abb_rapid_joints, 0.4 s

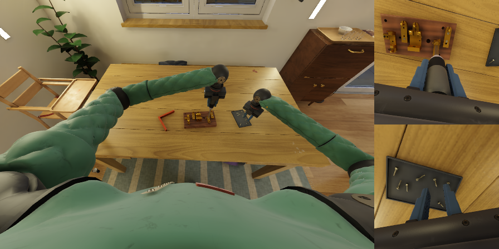R joints 26 55 -42 106 -123 89 83, 667 -400 42, 0 1 -100, -73 -69 0, 26. L joints 61 16 -76 104 64 -101 82, 652 -128 187, 0 0 -100, 0 -100 0, 31. Torso joints 778. Camera 133 -2 764, 54 3 -84, 4 -100 0
T_ROB_R: MoveAbsJ [26.1,54.9,-41.8,106.3,-122.8,89.0,83.2], vmax, fine, tool0;
T_ROB_R: g_MoveTo 25.7;
T_ROB_L: MoveAbsJ [61.4,16.3,-76.1,103.9,63.7,-100.9,81.6], vmax, fine, tool0;
T_ROB_L: g_MoveTo 30.8;
Set_torso [778.3];

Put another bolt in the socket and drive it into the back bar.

T_ROB_L: MoveAbsJ [61.2,16.4,-76.1,103.8,63.8,-100.7,81.4], vmax, fine, tool0;
T_ROB_L: g_MoveTo 21.1;
